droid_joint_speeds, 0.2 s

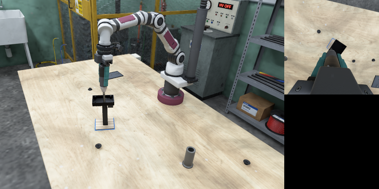R joints -9 36 62 -28 94 -25, 492 75 267, 8 1 -100, 10 -99 0, 36. Camera 830 913 728, -48 -72 -50, -85 52 6

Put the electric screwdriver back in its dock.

[-0.05, 0.01, -0.34, -0.19, 0.43, -0.22, 1.00]
